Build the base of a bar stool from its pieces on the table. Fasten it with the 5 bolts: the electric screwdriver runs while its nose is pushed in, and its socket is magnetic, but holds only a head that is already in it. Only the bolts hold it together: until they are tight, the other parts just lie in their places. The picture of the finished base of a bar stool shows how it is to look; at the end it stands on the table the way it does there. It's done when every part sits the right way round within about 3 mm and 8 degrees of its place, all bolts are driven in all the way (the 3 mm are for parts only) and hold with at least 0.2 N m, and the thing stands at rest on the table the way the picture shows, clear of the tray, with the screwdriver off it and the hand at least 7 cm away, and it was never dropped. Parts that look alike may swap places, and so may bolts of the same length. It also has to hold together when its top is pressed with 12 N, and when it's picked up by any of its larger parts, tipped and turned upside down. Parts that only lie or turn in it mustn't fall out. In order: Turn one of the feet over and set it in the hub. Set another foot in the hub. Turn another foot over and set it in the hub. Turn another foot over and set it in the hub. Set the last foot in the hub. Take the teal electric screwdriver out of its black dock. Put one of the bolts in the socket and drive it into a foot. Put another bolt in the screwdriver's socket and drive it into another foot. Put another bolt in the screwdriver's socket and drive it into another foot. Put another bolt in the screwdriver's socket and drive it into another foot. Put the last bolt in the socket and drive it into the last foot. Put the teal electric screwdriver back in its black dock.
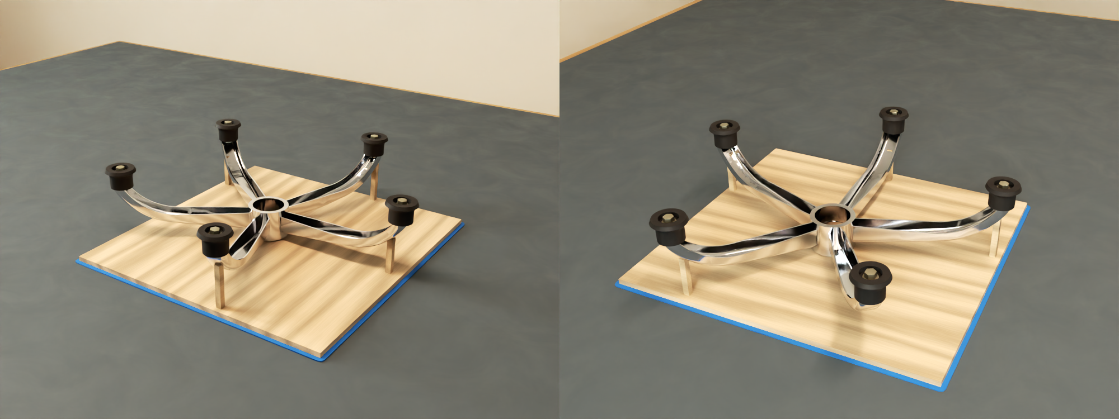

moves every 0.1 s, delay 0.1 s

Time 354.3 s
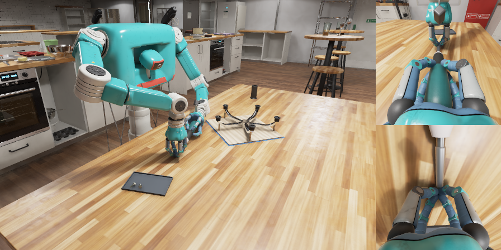C524 R487624456499600499545499411003t500492621i508500621m500508621r492500621e425545429 L501617496469519407429431510024t500516622i515500622m500478622r478500622e515592617

L498499501t498484491i480495488m493533478r532495479
Rt500497501i501500500m500501500r499500500 L499498503t498484491i479495488m493533478r532495479
Rt500493502i507500502m500507502r493500502 L500497504t498484491i479495488m493533478r532495479
Rt500489502i511500502m500510502r489500502 L500497504t498484491i479495488m493533478r532495480
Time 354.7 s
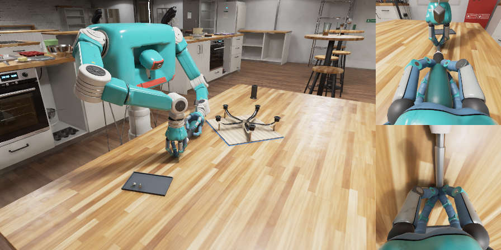C524 R487624456499600499545499411003t500492621i508500621m500509621r492500621e425545429 L501617497469519407429431510024t500516622i515500622m500478622r478500622e514592618

Rt500489502i512500502m500510502r490500502 L501496505t498484491i479494488m493533478r532495480
Rt500490502i510500502 L502494509t498484491i479494488m493533478r532495480
Rt500497501i504500501 L504492513t498484491i479494488m493533478r532495480
L504492513t498484491i479494488m493533478r532495480
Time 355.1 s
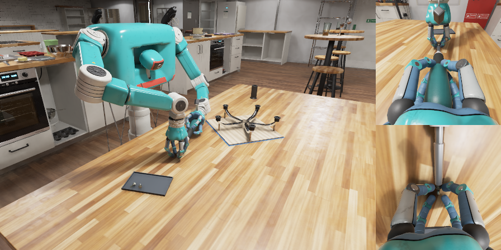C524 R487624457499600500545500411024t500481623i519500623m500518623r482500623e426545429 L501616500469519407429431510024t500516622i515500622m500478622r478500622e516591620

Rt500501500i499500500 L503493509t498484491i479494488m493533478r532495480
L501496505t498484491i479494488m493533478r532495480
Lt498484491i479494488m493533478r532495480
Lt498484491i480494488m493533478r532495480
